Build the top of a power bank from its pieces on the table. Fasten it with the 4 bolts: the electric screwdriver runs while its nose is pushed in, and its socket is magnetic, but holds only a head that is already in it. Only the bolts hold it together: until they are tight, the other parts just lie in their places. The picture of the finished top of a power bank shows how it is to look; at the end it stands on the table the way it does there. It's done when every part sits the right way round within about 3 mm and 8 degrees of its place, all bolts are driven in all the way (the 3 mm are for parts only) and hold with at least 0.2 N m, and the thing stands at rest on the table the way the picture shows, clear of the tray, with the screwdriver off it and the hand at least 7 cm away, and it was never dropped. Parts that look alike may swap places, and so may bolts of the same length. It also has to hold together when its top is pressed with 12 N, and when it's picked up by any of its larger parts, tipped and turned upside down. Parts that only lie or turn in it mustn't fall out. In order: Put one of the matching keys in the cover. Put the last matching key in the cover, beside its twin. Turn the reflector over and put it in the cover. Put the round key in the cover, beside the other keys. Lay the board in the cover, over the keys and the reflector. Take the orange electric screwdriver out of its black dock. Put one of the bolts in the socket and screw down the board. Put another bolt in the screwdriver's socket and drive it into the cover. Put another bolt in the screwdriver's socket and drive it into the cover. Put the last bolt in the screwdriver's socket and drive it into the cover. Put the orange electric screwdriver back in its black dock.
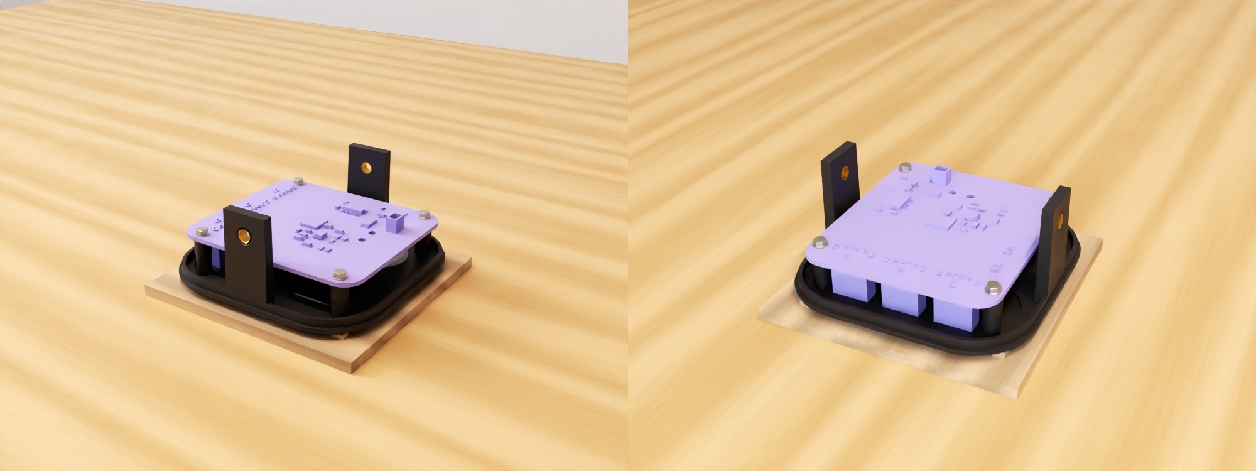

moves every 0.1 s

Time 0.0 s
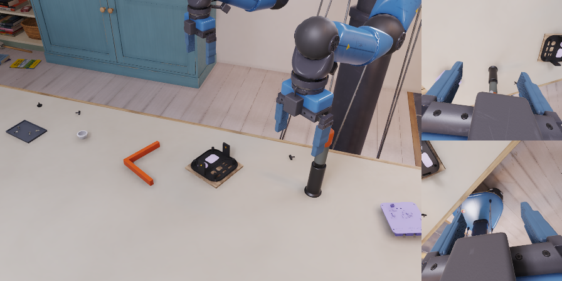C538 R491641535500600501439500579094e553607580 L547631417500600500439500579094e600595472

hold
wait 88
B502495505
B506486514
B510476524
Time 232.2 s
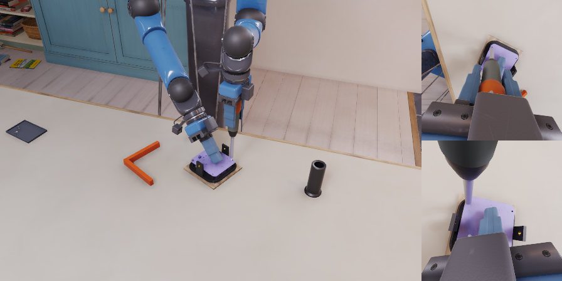C538 R506690466546571447458465416000e447611560 L516658471499600500452500413036e530618547

hold
hold
hold
hold
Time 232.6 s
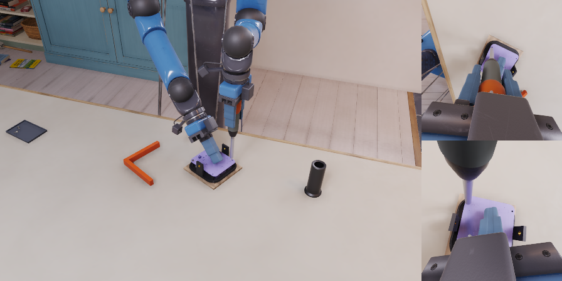C538 R506690466546571447458465416000e447611560 L516658471499600500452500413036e530618547

L501501499
L500499499
L500499500
hold
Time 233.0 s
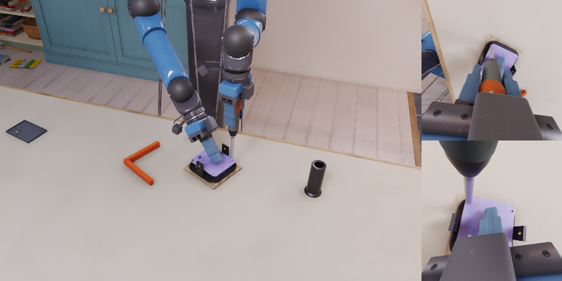C538 R506691466546571447458465416000e447611560 L516657471499600500452499413036e530618547

L501502500
hold
hold
L501502499
L501502500
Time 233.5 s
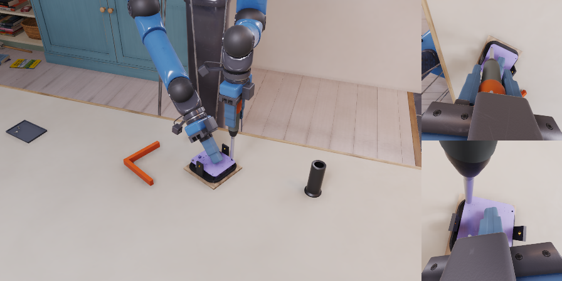C538 R506690466546571447458465416000e447611560 L516657471499600500452500413036e530618547

hold
L501502501
L500502501
L499502501
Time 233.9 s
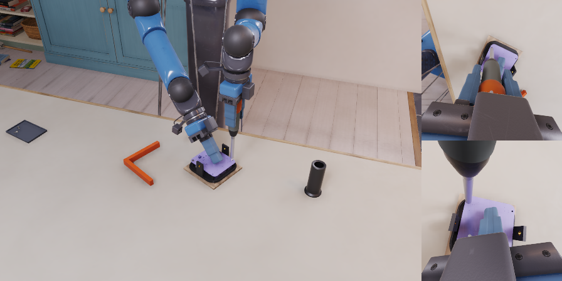C538 R506690466546571447458465416000e447611560 L516657471500600499452499412036e530618548

hold
L500502500
L500502499
hold
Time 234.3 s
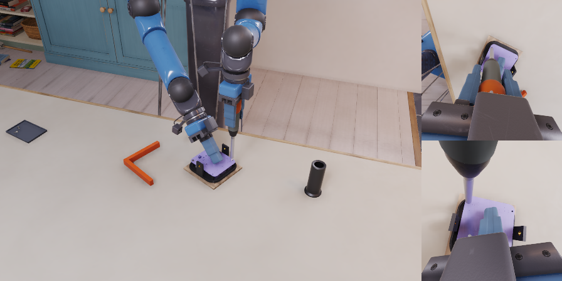C538 R506690466546571447458465416000e447611560 L516658471500600500452500413036e530618547

L501503500
hold
L501504500
hold
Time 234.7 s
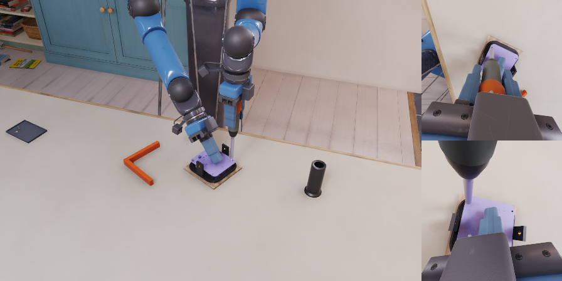C538 R506690466546571447458465416000e447611560 L516658471499600500452500413036e530618547

hold
hold
hold
hold
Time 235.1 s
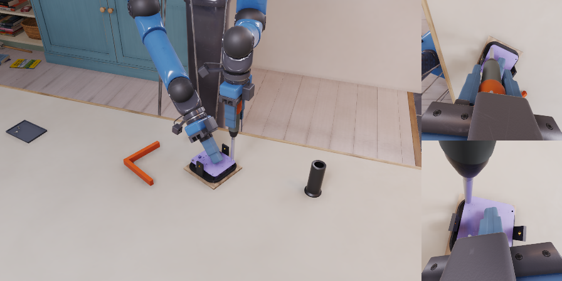C538 R506691466546571447458465416000e447611560 L516658471500600500452500412036e530618547

hold
hold
hold
hold
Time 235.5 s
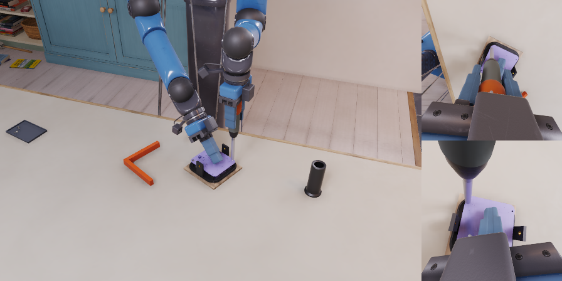C538 R506691466546571447458465416000e447611560 L516659471500600500452500413036e530618548

hold
hold
hold
hold
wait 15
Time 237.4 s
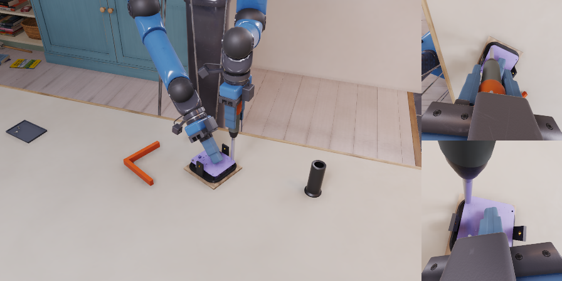C538 R506691466546571447458465416000e447611560 L516659471500600500452500413036e530618548

hold
hold
hold
hold
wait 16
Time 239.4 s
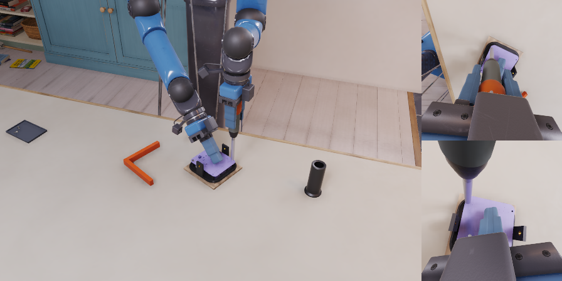C538 R506691466546571447458465416000e447611560 L516659471500600500452500413036e530618548

hold
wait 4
L500503500
L500504500
L500505500
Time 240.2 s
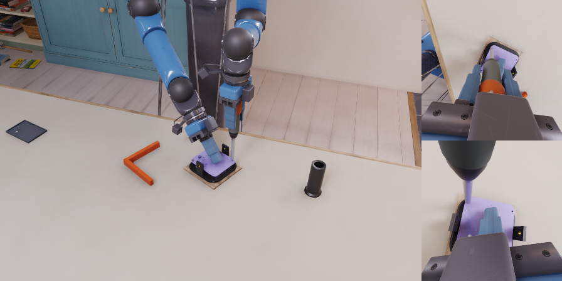C538 R506690466546571447458465416000e447611560 L516659471500600500452500413036e530618548

L500505500
L500505500
L500505500
L499505500
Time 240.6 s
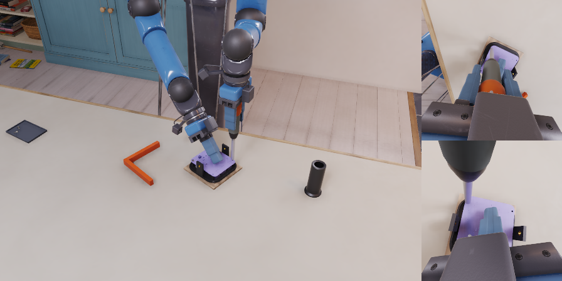C538 R506690466546571447458465416000e447611560 L516660471500600500452500413036e530618548

L500506500
L500506500
hold
L500506500
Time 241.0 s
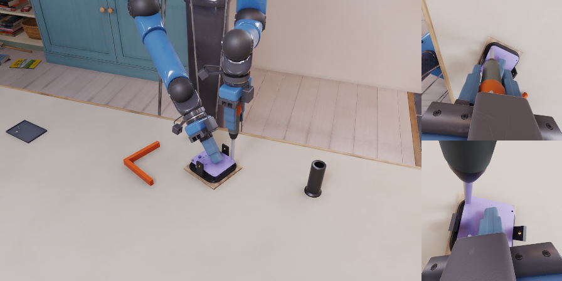C538 R506690466546571447458465416000e447611560 L516660471500600500452500412036e530618548

L500507500
hold
hold
hold
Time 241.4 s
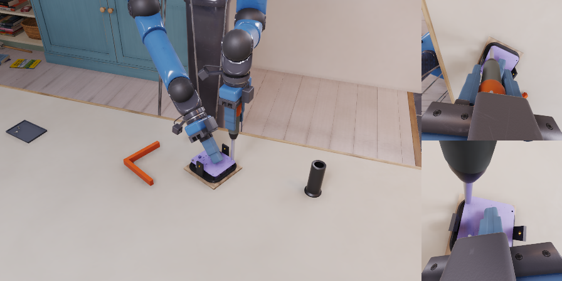C538 R506690466546571447458465416000e447611560 L516660471500600500452500412036e530618548

hold
hold
L500507501
hold
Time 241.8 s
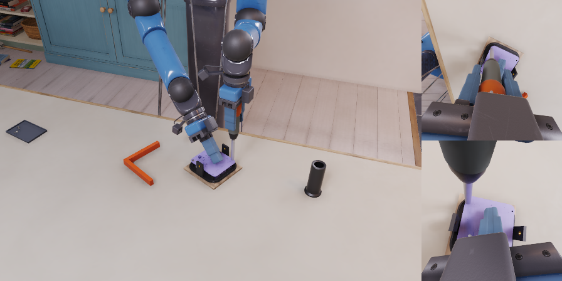C538 R506690466546571447458465416000e447611560 L516660471500600500452500412036e530618548

hold
hold
hold
L500507500
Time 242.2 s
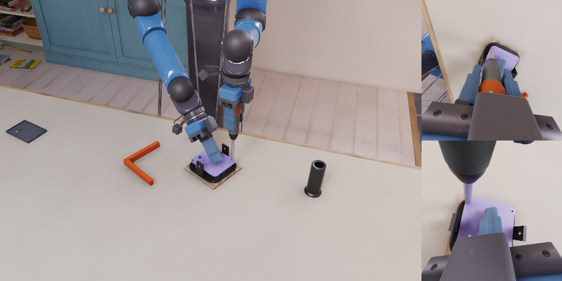C538 R506690466546571447458465416000e447611560 L516660471500600500452500412036e530618548

hold
hold
hold
hold
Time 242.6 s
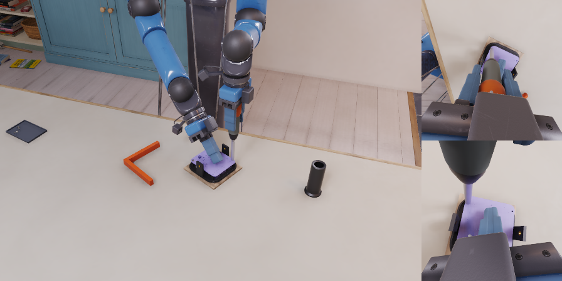C538 R506690466546571447458465416000e447611560 L516660471500600500452500412036e530618548

hold
hold
hold
hold
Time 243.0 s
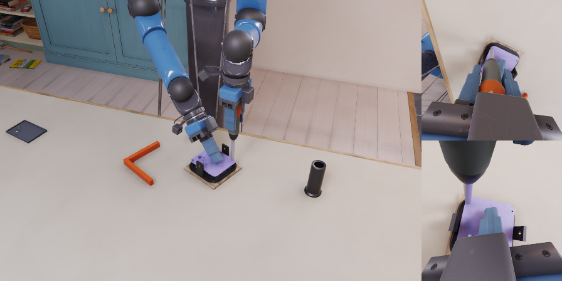C538 R506690466546571447458465416000e447611560 L516661471500600500452500412036e530618548

hold
hold
hold
hold
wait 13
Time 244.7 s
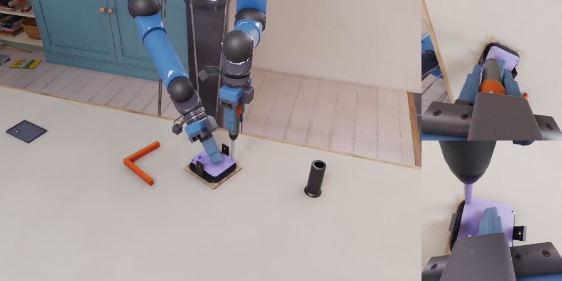C538 R506690466546571447458465416000e447611560 L516661471500600500452500412036e530618548

L500505500
L500503500
L500499501
L500493502498500501500
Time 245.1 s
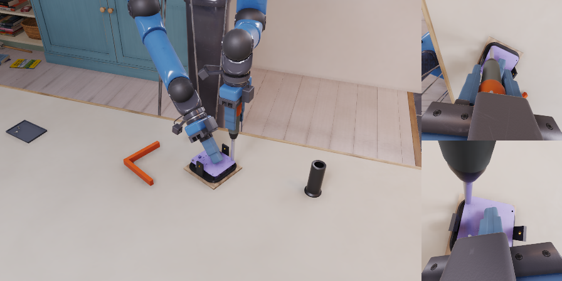C538 R506691466546571447458465416000e447611560 L516659471500600499452499412036e530618548

L500488504497500501500
R500499500 L500481507495500502500
R500497500 L501478509492500502500
R500490500 L502481509493500501500
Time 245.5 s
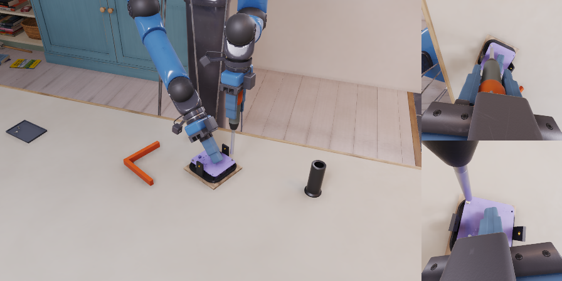C538 R506690466546571447458465416000e447611561 L516652474498599490452490413036e531619554

R500483500 L502485507495500501500
R495478499501501500500 L500491504497501500500
R490475497503503500500 L498496502499503500500
R479476494506507500500 L494496504500510499500
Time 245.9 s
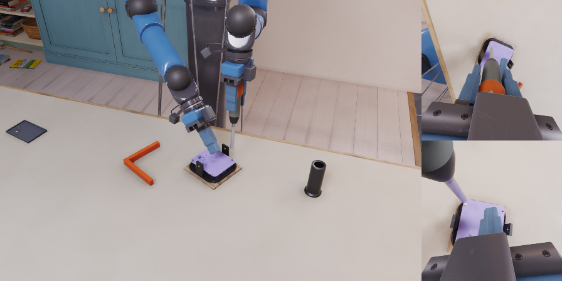C538 R502680465545573448455468417000e444613565 L516649476497599487448487415036e532619557

R469478491509511499500 L488493507500519498500
R461480490511513499500 L480491509499530497500
R456481488512515500500 L474491511498539496500
R454481489512516500500 L473495514499543496500
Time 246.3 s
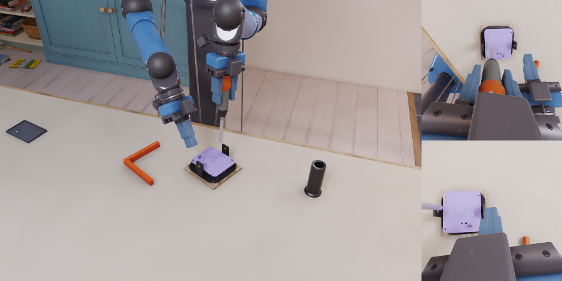C538 R485671461535581452438482424000e440613565 L507646480496599486414489451036e532619558

R454481489511517500500 L473500516500544496500
R454481490511518500500 L475507519501544495500
R454480491512518501500 L477513523503544495500
R454479492512518501500 L481517526505542495500
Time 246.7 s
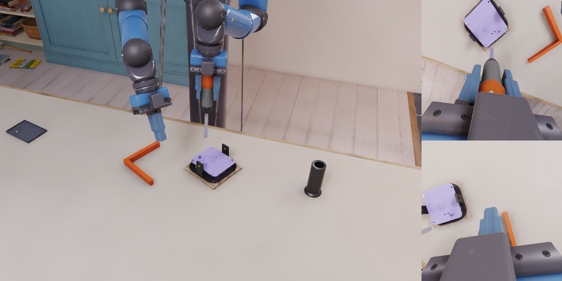C538 R464662457523589459420493441000e437612561 L496650489496600493401497515036e533619560

R453479493511519501500 L484519527506539495500
R454479494510520501500 L489516522505531496500
R455477494510521501500 L493511515504521498500
R455476495510521501500 L497505508502511499500
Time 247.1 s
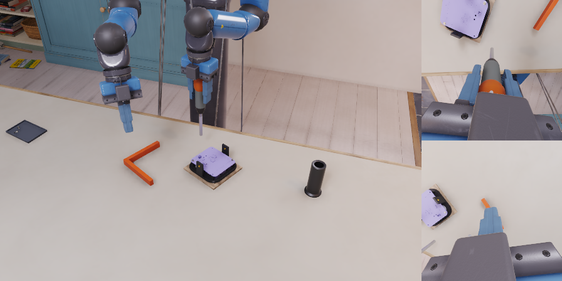C538 R447654455512594467407499464000e433609553 L492656497500600500414500552036e534619562

R455476496511522501500 L499501503
R458476497510521501500
R461477498509520501500
R470482499507516502500
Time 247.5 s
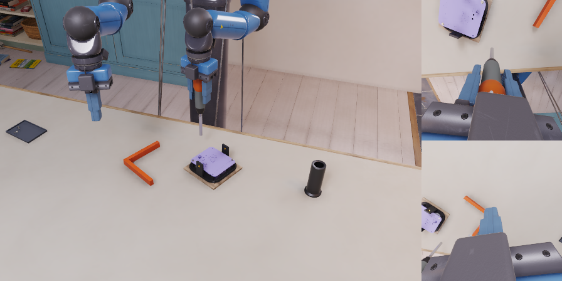C538 R426642453501598480400501498000e429604544 L491657498500600500416500554036e534619562

R480488499505511501500
R490494500
hold
R500499500500500501500
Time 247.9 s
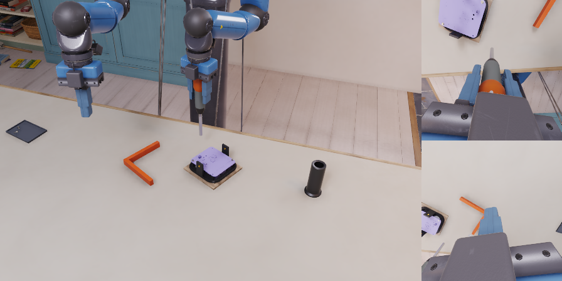C538 R423640453500599483400500505000e427602541 L491657498500600500416500554036e534619562

hold
hold
L500499500 B500498500
B500488500
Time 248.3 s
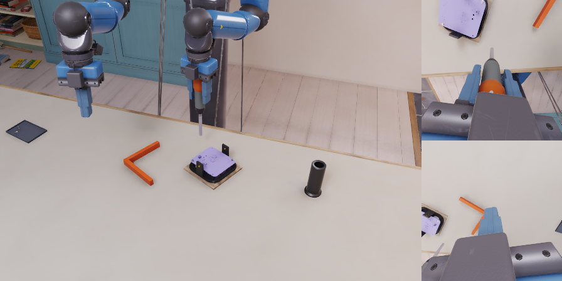C538 R422640453499599484400500505000e427602541 L491657498500600500416500554036e534619562

B499474500
B499465500
B499465500
B500473500
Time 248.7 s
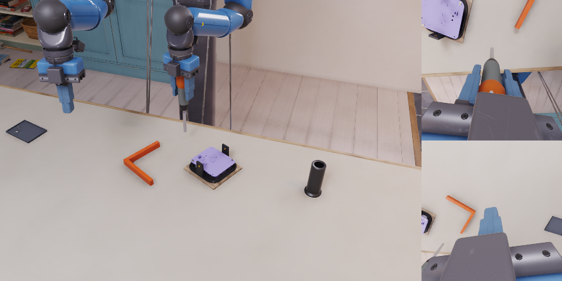C538 R408640459499599483400500505000e415602545 L477657503501600500416501554036e522619567

hold
hold
hold
hold
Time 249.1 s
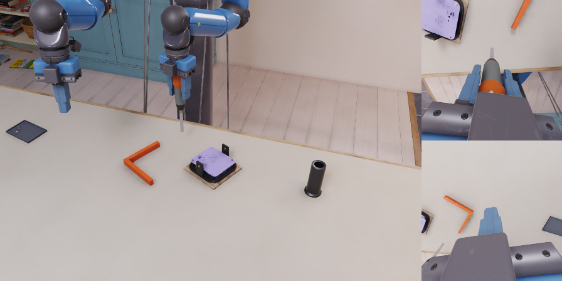C538 R409640458499599484400499505000e412602546 L477657503500600501416500554036e519619568

R499499501
hold
hold
hold
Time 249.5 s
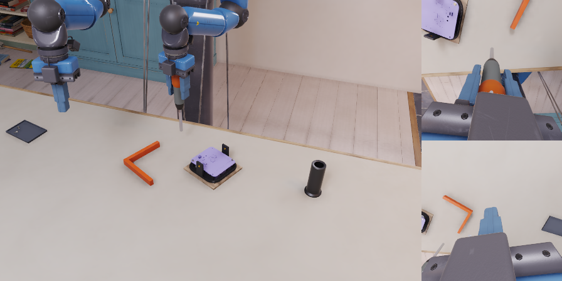C538 R406640459499599483400500505000e412602546 L475657503501600500416501554036e519619568

hold
hold
B500500500
hold
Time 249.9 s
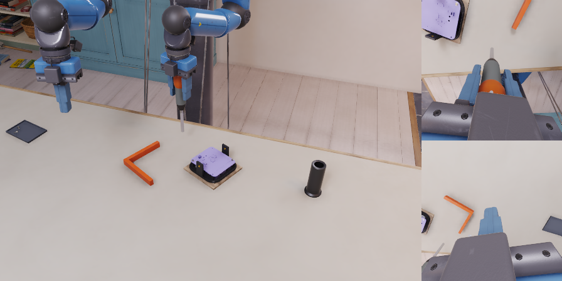C538 R408640458499599484400499505000e412602546 L477657503500600500416500554036e519619568

hold
hold
hold
hold
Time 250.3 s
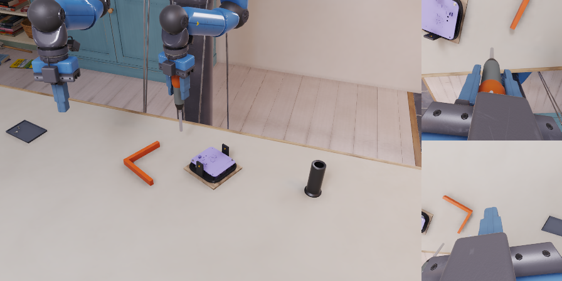C538 R407640459499599483400500505000e412602546 L476657503500600500416500554036e518619568

hold
hold
hold
hold
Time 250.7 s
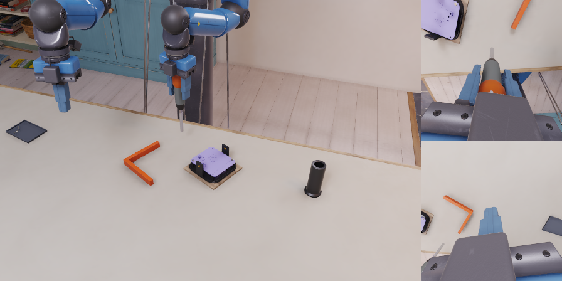C538 R407640458499599483400500505000e412602546 L476657503500600500416500554036e519619568

hold
hold
hold
R499500502
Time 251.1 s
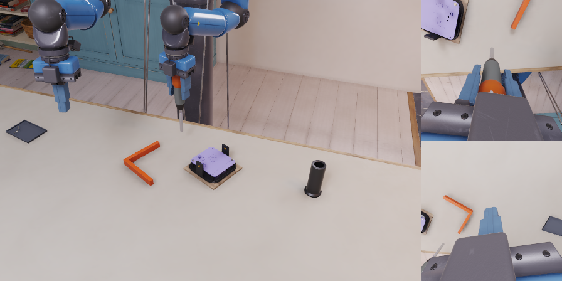C538 R407640458499599483400500505000e412602546 L476657503500600500416500554036e519619568

R496504507500498500500
R491509513501495499500
R484516522501491498500
R478520530501488497507
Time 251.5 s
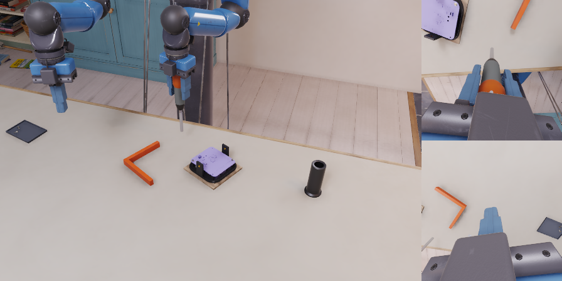C538 R402646466503599485400502495000e410605551 L476657503500600500416500554036e519619568

R475524534501486497500
R473525535501486497500
R472525535500487496500
R472525534499488496508
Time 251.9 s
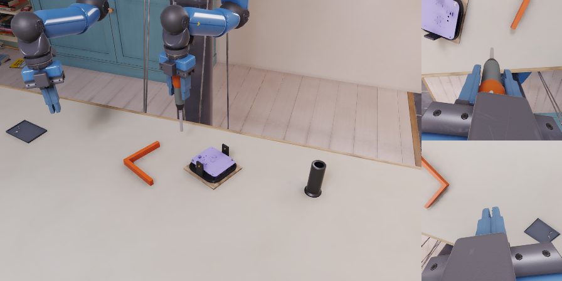C538 R390656481512598486404508474006e405611564 L476657503500600500416500554036e519619568

R472526533498488496500
R472526533497489496503
R470526532496490496500
R469526530495490496500
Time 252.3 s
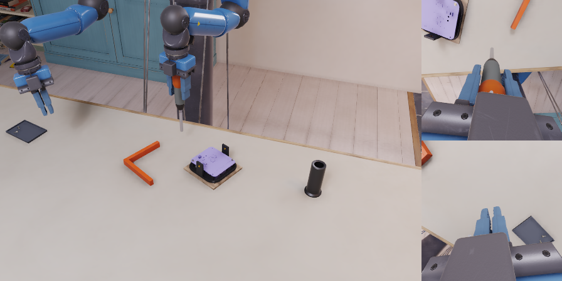C538 R377668495521596484410512458008e403615575 L476657503500600500416500554036e519619568

R467526528494491496500
R465526526493493497500
R464525525492494498500
R463524524491495498500
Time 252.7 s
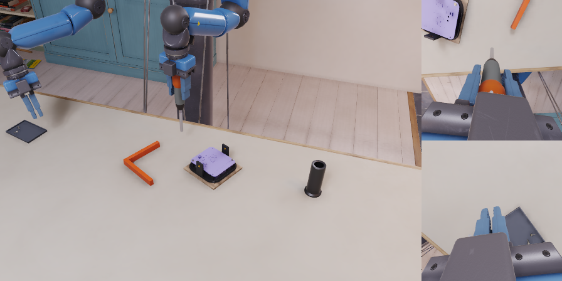C538 R362680506528593475416511447008e399615580 L476657503500600500416500554036e519619568

R461524522491496499500
R459523521491497500500
R460521519491498501500
R463518516492499502500
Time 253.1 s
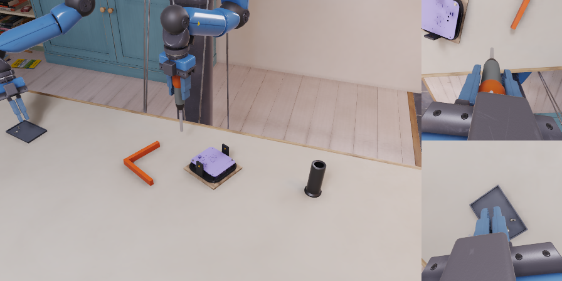C538 R345689515530588463418504443008e391614581 L476657503500600500416500554036e519619568

R472514512494500502500
R482508508496500501500
R492503504
hold
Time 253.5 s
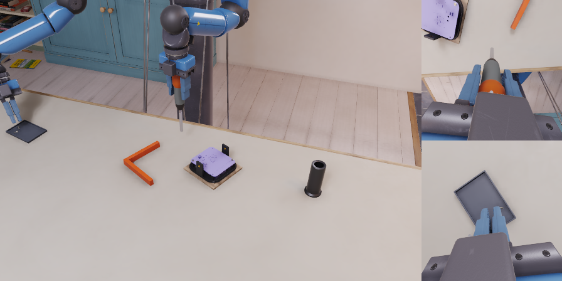C538 R338693518530586459418501442008e384611581 L476657503500600500416500554036e519619568

hold
hold
R500500500
hold
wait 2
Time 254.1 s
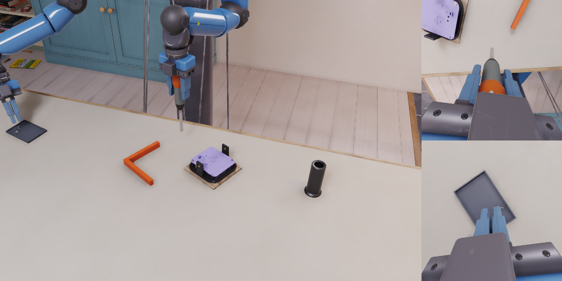C538 R338693518529586459418501442008e384612581 L476657503500600500416500554036e519619568

hold
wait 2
R500503500
R499507500
R499509500
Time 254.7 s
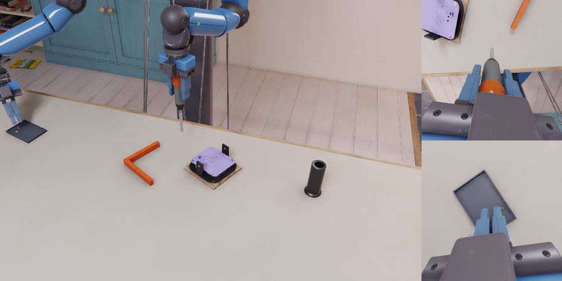C538 R338694518529586459418501442008e383611580 L476657503500600500416500554036e519619568

R499511500
R499510500
R499506500
R500503501
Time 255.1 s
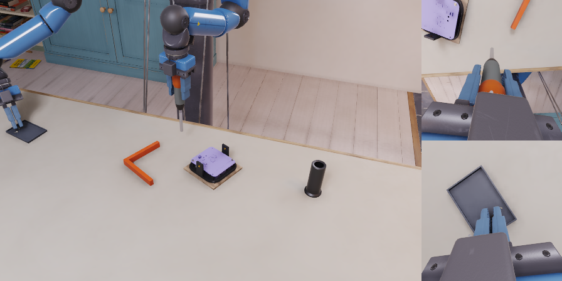C538 R338698518529586459418501442008e381610578 L476657503500600500416500554036e519619568

hold
hold
R500500500500500500497
hold
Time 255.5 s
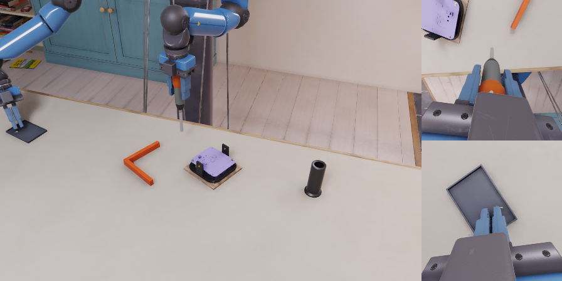C538 R338699518529586459418500442008e381610578 L476657503500600500416500554036e519619568

hold
hold
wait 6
R501497500
R501494500
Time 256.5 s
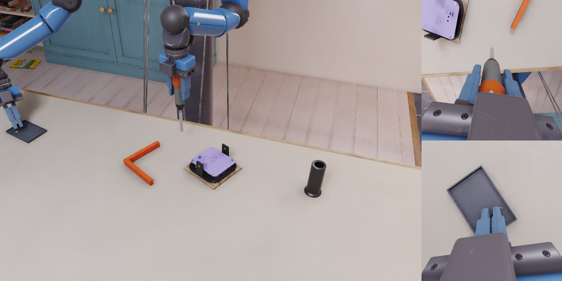C538 R338698518529586459418501442006e381610579 L476657503500600500416500554036e519619568

R504493501
R509493501
R511497501
R509504501
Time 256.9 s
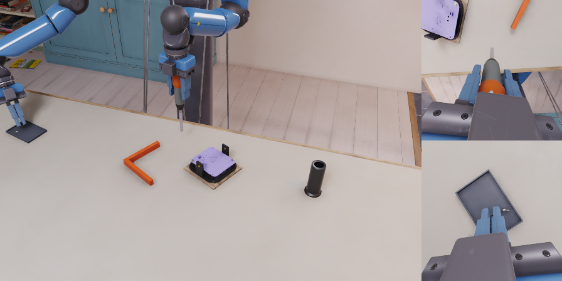C538 R341696518529586459418500442006e385612581 L476657503500600500416500554036e519619568

R505507501
R501507500
R500504500
R500501500
